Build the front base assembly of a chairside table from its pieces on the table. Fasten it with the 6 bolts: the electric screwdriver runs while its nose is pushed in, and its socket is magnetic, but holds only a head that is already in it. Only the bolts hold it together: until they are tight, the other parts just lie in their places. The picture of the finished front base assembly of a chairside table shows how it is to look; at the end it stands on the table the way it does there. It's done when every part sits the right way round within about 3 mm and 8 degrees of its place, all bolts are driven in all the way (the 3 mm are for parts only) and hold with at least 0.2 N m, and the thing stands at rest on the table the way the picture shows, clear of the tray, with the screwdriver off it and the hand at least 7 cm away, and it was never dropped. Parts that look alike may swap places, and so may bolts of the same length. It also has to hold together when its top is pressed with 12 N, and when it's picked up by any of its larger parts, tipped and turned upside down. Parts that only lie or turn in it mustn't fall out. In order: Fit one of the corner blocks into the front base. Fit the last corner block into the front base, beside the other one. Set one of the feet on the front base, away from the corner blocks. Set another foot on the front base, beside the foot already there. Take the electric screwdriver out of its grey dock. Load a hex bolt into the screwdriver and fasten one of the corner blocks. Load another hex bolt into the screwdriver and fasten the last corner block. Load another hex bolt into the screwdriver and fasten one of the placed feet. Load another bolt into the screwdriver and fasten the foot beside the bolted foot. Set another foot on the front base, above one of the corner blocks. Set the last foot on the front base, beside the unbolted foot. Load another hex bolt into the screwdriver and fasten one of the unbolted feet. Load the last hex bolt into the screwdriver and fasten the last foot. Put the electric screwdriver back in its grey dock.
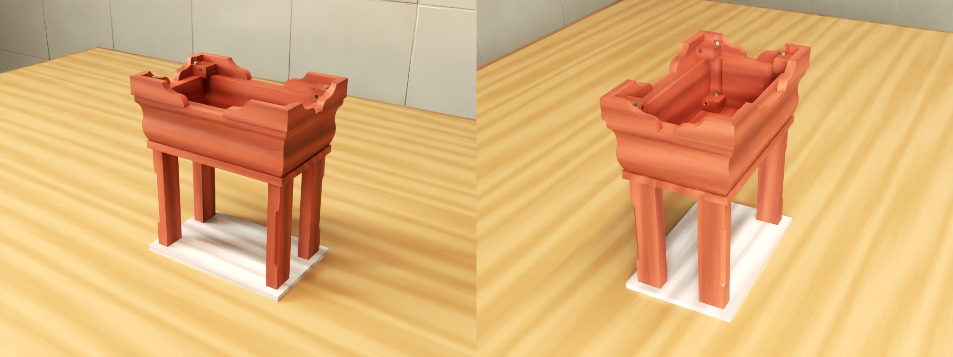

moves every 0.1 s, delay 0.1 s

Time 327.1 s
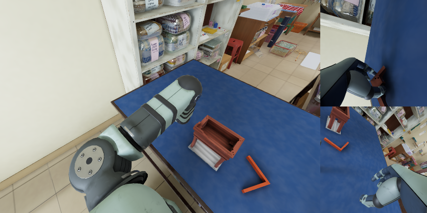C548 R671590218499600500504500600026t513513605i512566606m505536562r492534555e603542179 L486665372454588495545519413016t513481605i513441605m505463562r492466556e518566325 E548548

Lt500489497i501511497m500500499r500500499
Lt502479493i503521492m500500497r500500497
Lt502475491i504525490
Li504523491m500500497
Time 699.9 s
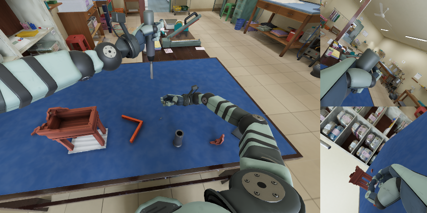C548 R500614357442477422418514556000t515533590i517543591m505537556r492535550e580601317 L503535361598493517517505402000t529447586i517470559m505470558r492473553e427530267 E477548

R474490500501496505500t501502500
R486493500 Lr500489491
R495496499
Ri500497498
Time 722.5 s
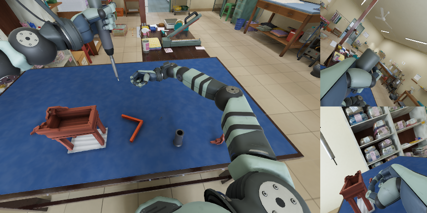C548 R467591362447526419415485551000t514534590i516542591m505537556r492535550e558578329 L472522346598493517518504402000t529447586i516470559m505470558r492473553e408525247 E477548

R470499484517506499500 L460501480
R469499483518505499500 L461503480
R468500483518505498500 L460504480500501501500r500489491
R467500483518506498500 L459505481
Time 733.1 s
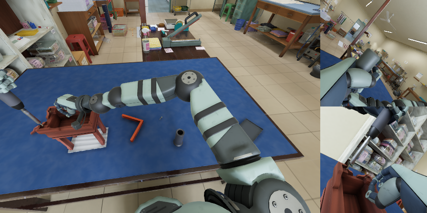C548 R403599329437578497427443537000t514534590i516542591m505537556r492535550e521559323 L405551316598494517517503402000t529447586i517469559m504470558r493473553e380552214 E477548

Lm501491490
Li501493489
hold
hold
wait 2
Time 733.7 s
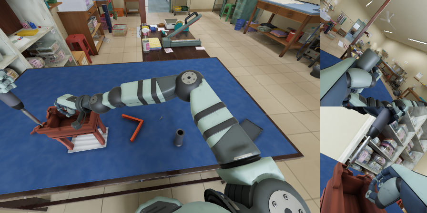C548 R403599329437578497427443537000t514534590i516542591m505537556r492535550e521559323 L405551316598494517517503402000t529447586i517470559m505470558r492473553e380552214 E477548

hold
hold
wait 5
L503499499
hold
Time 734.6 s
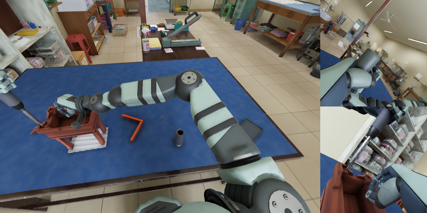C548 R403599329437578497427443537000t514534590i516542591m505537556r492535550e521559323 L405551316598494517517503402000t529447586i517470559m505470558r492473553e380552214 E477548

L502500499
hold
Lr498489492
L502499498
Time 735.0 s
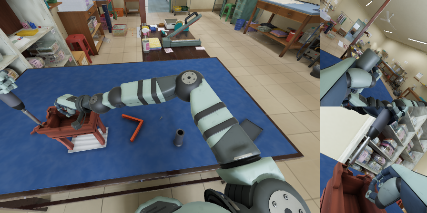C548 R403599329437578497427443537000t514534590i516542591m505537556r492535550e521559323 L405551316598494517517503402000t529447586i517470559m505470558r492473553e380552214 E477548

L502500498
L502500499m500491489
Lr499489492
L502500499
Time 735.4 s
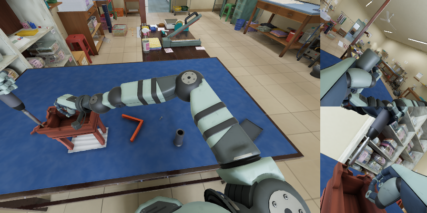C548 R403599329437578497427443537000t514534590i516542591m505537556r492535550e521559323 L405552316598494517517503402000t529447586i517469559m505470558r492473553e380552214 E477548

L502500499
L502500499
L502500499r500489491
L502501499
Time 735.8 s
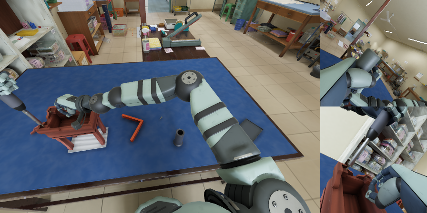C548 R403599329437578497427443537000t514534590i516542591m505537556r492535550e521559323 L405552316598494517517503402000t529447586i517469559m505470558r492473553e380553214 E477548

L502502499
L502501499
L502501499
hold
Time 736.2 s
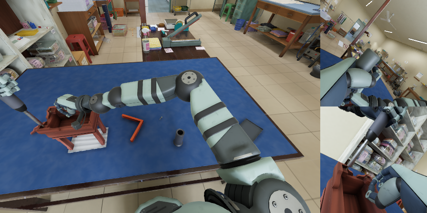C548 R403599329437578497427443537000t514534590i516542591m505537556r492535550e521559323 L405553316598494517517503402000t529447586i517469559m505470558r493473553e380553215 E477548

L502500498
hold
hold
hold
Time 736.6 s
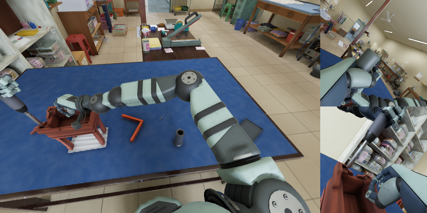C548 R403599329437578497427443537000t514534590i516542591m505537556r492535550e521559323 L405554316598494517517503402000t529447586i517469559m505470558r493473553e380553214 E477548

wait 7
Li501492489
Lr498489492
hold
hold
hold
hold
hold
Lr500490491
hold
hold
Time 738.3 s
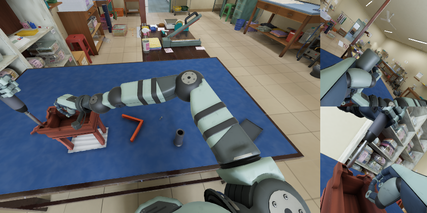C548 R403599329437578497427443537000t514534590i516542591m505537556r492535550e521559323 L405554316598494517517503402000t529447586i516469559m505470558r492473553e380553214 E477548

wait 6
Lr499489492
hold
hold
Li501493488
hold
hold
hold
hold
L502500499
L502502499
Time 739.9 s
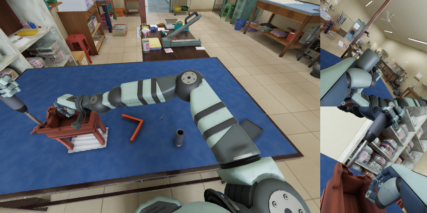C548 R403599329437578497427443537000t514534590i516542591m505537556r492535550e521559323 L405554316598494517517503402000t529447586i516470558m505470558r492473553e380553214 E477548

L502504499
L502506499
L501506500i502493489
hold
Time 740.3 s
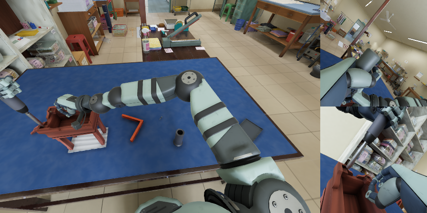C548 R403599329437578497427443537000t514534590i516542591m505537556r492535550e521559323 L405555316598494517517504402000t529447586i516470559m505470558r492473553e380553215 E477548

hold
L501504500
L501505500
hold
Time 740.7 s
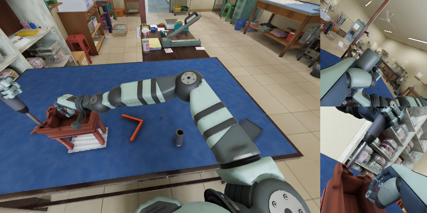C548 R403599329437578497427443537000t514534590i516542591m505537556r492535550e520560323 L405555316598495517517504402000t529447586i517470559m505470558r492473553e380553215 E477548

hold
hold
L500505500m499491490
Li501492489
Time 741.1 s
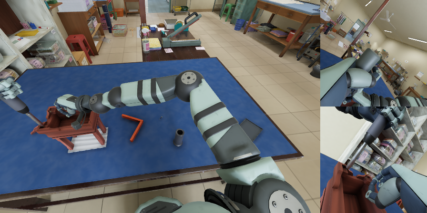C548 R403599329437578497427443537000t514534590i516542591m505537556r492535550e520560323 L405556316598495517517504402000t529447586i517470559m505470558r492473553e379553215 E477548

hold
Lr499490491
hold
hold
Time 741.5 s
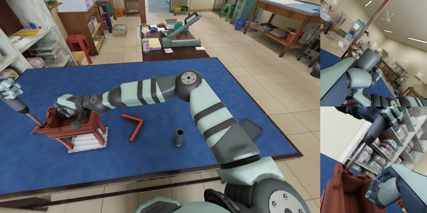C548 R403599329437578497427443537000t514534590i516542591m505537556r492535550e520560323 L405556316598495517517504402000t529447586i517469559m504470558r492473553e379553215 E477548

Lm500491489
hold
hold
hold
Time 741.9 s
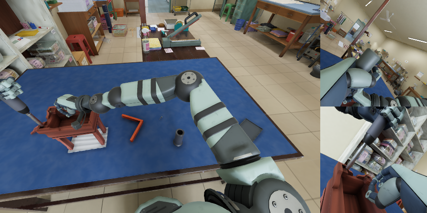C548 R403599329437578497427443537000t514534590i516542591m505537556r492535550e520560323 L405556316598495517517504402000t529447586i517469559m504470558r492473553e379553215 E477548

L500505499i501493489
L500506499m501491489
L501507500
L501508500
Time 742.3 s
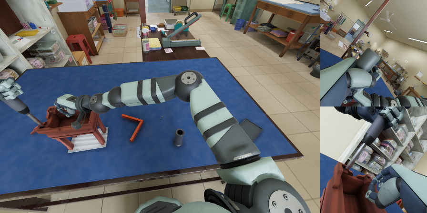C548 R403599329437578497427443537000t514534590i516542591m505537556r492535550e520560323 L405556316598495517517504402000t529447586i517469559m504470558r492473553e379554215 E477548

L500508500
L499509500
hold
hold
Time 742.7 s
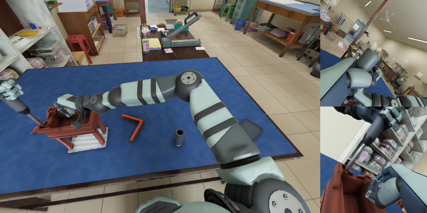C548 R403599329437578497427443537000t514534590i516542591m505537556r492535550e520560323 L405557316598496517517504402000t529447586i517469559m505470558r492473553e379554216 E477548

L499509501m499491489
hold
hold
L499510500
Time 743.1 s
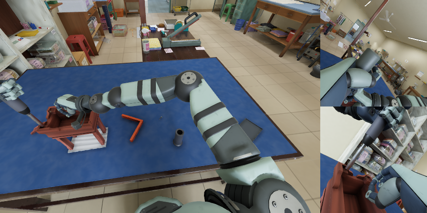C548 R403599329437578497427443537000t514534590i516542591m505537556r492535550e520560323 L405557316598496517517504402000t529447586i517469559m505470558r492473553e379554216 E477548

Lr498489491
L499509501i500493488
L499509501
hold
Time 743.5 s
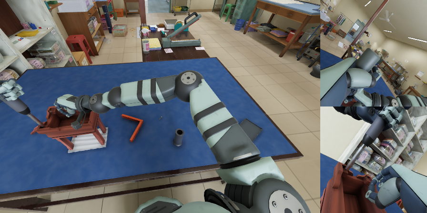C548 R403599329437578497427443537000t514534590i516542591m505537556r492535550e520560323 L405557316598496517517504402000t529447586i517469559m504470558r492473553e379554216 E477548

hold
hold
hold
L499509500
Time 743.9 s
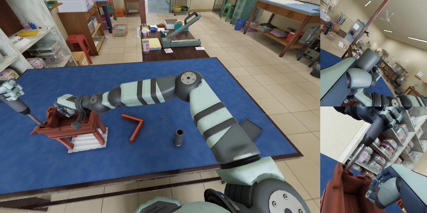C548 R403599329437578497427443537000t514534590i516542591m505537556r492535550e520560323 L405557316598496517517504402000t529447586i516470558m504470558r492473553e379554216 E477548

Lr499489492
L499510501i501492489
L499509501
hold
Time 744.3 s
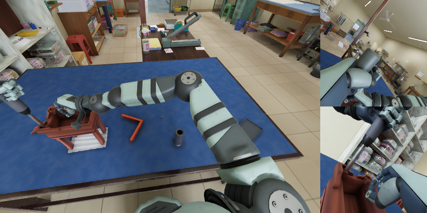C548 R403599329437578497427443537000t514534590i516542591m505537556r492535550e520560323 L405557316598496517517504402000t529447586i516469559m504470558r492473553e379554216 E477548

L499509500
hold
Li502493489m500491490
L499509501
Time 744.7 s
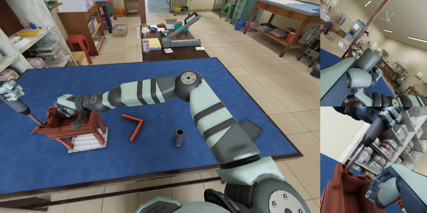C548 R403599329437578497427443537000t514534590i516542591m505537556r492535550e520560323 L405557316598496517517504402000t529447586i516469559m504470558r492473553e379554216 E477548

Lr499490491
L500509500
Li501493488m500491489
hold
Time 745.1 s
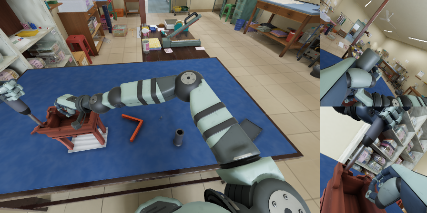C548 R403599329437578497427443537000t514534590i516542591m505537556r492535550e520560323 L405558316598496517518504402000t529447586i517469559m505470558r492473553e379554216 E477548

L499510501
Lm500491489
hold
hold
hold
Lm500491488r499490491
Li500493488
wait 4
Lt499498499i501493488
hold
Lt499497499
hold
Lt499498499
hold
Lt500499499
Lm499491489
L499509500
L499506500t499498499
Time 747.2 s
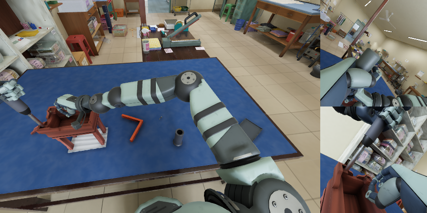C548 R403599329437578497427443537000t514534590i516542591m505537556r492535550e520560323 L405558316598496517517505402000t530447586i517469559m505470558r492473553e379554216 E477548

L499503500
L501501501498500499500
L505500501498500501500t499497498
L510502503498500504500
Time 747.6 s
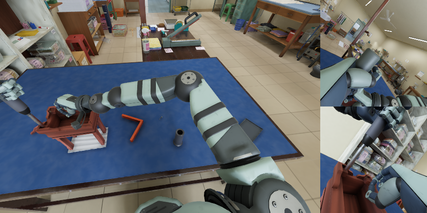C548 R403599329437578497427443537000t514534590i516542591m505537556r492535550e520560323 L405557316598496517517503402000t530447586i517469559m504470558r492473553e380553215 E477548

L512505504497500506500t498497498
L515506504496500508500
L517508505495500510500t498497498r499490491e508481507
L518509506494500511500
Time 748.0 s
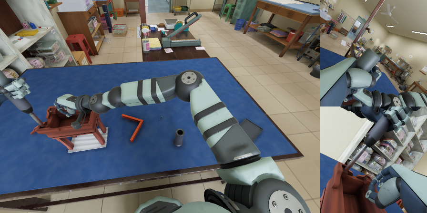C548 R403599329437578497427443537000t514534590i516542591m505537556r492535550e521559323 L410558318598506517517501401000t529446586i516469559m504470558r492473553e382548216 E477548

L519511507494500512500t499496498m501491488
L520513508494500513500
L520514508493500513500
L516513506494499511500i502493488m500491489
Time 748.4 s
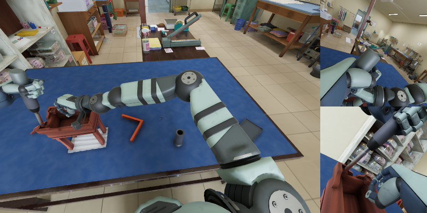C548 R403599329437578497427443537000t514534590i516542591m505537556r492535550e521559323 L418563321595526515517496402000t529446586i516469559m505470558r492473553e387538219 E477548

L512510504496499508500
L509501502498499504500
L506494501t500498499
L504493500t500499499r500489491
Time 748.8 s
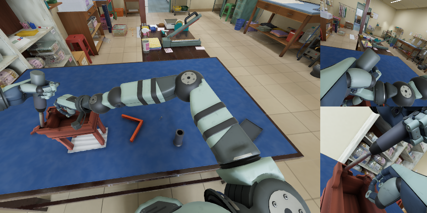C548 R403599329437578497427443537000t514534590i516542591m505537556r492535550e520559323 L423567324591539514518492402000t529446586i517469559m505470558r492473553e391531222 E477548

L503495499500500500500
hold
Li501493488
hold
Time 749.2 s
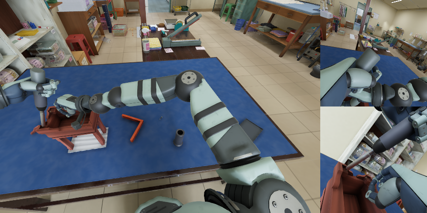C548 R403599329437578497427443537000t514534590i516542591m505537556r492535550e521559323 L424565324591538514518492402000t530447586i517469559m505470558r493473553e392531222 E477548

hold
hold
Lt499498499r499489491
hold
Lt499497499
hold
Lt498497498
Lr498489492
Lt498496498
Lm500491490
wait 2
Lt499498498
Lt500499499
hold
Lt500498499r500490491
hold
